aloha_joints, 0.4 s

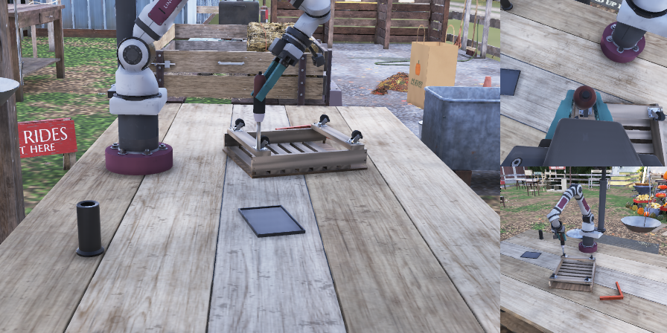R joints 4 32 91 -48 110 127, 301 -67 204, -56 -16 -82, -28 96 0, 29. Camera 271 -1607 475, 1 96 -28, 100 0 2
[0.061, 0.558, 1.587, -0.830, 1.928, 2.223, 0.36]

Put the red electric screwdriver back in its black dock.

[0.063, 0.560, 1.594, -0.822, 1.913, 2.231, 0.00]
